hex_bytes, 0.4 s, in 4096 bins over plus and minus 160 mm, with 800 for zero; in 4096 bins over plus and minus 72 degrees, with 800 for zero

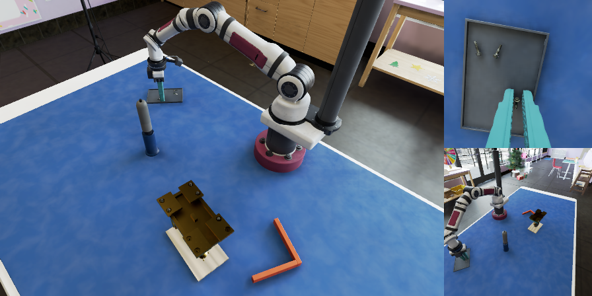R -232 708 955, -1 100 1, 16 1 -99, 11. Camera 724, 2 73 69, 100 -2 0

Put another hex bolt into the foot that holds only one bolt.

7FF80081A800800800FFF
